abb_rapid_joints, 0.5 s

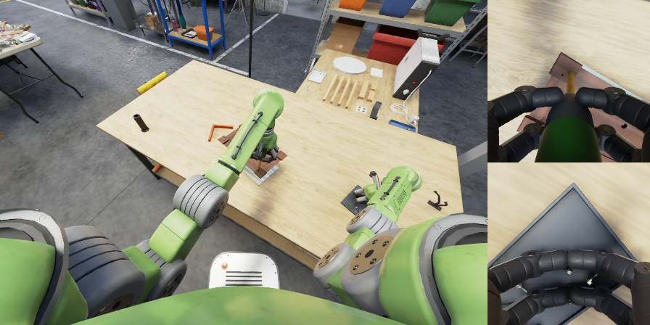R joints 50 7 53 24 32 -96 69, 409 -570 1, 8 0 -100, -1 -100 0, 0, tips 18 -6 130, 18 5 130, -18 7 130, -18 -7 129. L joints -32 8 83 20 56 -142 -20, 494 -68 234, 0 -2 -100, 30 95 -2, 9, tips 19 13 129, 18 -12 130, -18 -9 129, -18 11 129. Torso joints 719. Base. Camera 102 -1 793, 55 1 -84, 1 -100 0
T_ROB_R: MoveAbsJ [50.3,6.7,52.9,23.6,32.5,-95.8,68.6], vmax, fine, tool0;
T_ROB_R: g_MoveTo 0.0;
T_ROB_R: Set_thumb [18.4,-6.3,129.7];
T_ROB_R: Set_index [18.4,5.5,129.8];
T_ROB_R: Set_middle [-18.4,7.1,129.6];
T_ROB_R: Set_ring [-18.4,-7.0,129.5];
T_ROB_L: MoveAbsJ [-32.3,7.7,82.6,19.5,55.7,-141.6,-20.0], vmax, fine, tool0;
T_ROB_L: g_MoveTo 9.1;
T_ROB_L: Set_thumb [19.0,12.8,129.4];
T_ROB_L: Set_index [18.4,-12.4,130.3];
T_ROB_L: Set_middle [-18.4,-8.9,129.4];
T_ROB_L: Set_ring [-18.4,11.4,129.3];
Set_torso [719.2];
Set_base [0.0,0.0,0.0];

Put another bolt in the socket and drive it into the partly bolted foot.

T_ROB_R: MoveAbsJ [50.4,5.3,55.0,24.1,33.3,-97.3,69.2], vmax, fine, tool0;
T_ROB_R: Set_thumb [18.4,-4.1,128.3];
T_ROB_R: Set_index [18.4,-0.1,126.9];
T_ROB_R: Set_middle [-18.4,1.1,126.6];
T_ROB_R: Set_ring [-18.4,-1.1,126.5];
T_ROB_L: MoveAbsJ [-32.6,8.9,86.8,15.8,57.3,-144.2,-15.1], vmax, fine, tool0;
T_ROB_L: g_MoveTo 0.0;
T_ROB_L: Set_thumb [18.4,0.0,119.7];
T_ROB_L: Set_index [18.4,11.7,111.3];
T_ROB_L: Set_middle [-18.4,12.0,112.1];
T_ROB_L: Set_ring [-18.4,-11.5,112.4];
Set_base [0.1,-0.1,0.0];
